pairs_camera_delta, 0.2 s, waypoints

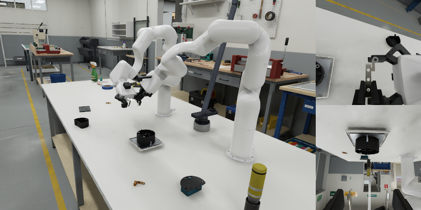R -140 -13 1218, 47 65 -60, 84 -12 53, 74. L -95 -50 1188, -67 71 22, -48 -64 60, 9. Camera 1305, 3 -95 -30

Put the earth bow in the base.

R: position x=-10 y=-13 z=+6 rotation rx=+0.5 ry=+0.1 rz=+0.1 | L: position x=+1 y=+0 z=+0 rotation rx=-0.1 ry=-0.2 rz=-0.5 grip=-9
